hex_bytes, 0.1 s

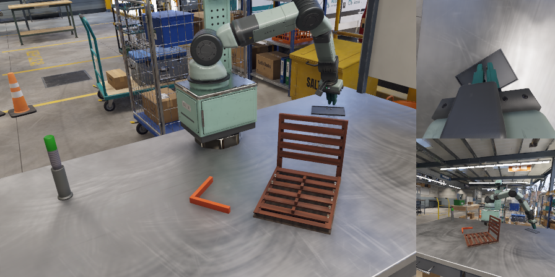R 544 610 1561, 27 89 36, 79 0 -61, 10. Camera 656, -3 44 90, 100 6 0

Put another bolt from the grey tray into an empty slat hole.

7FF801800800800800E43
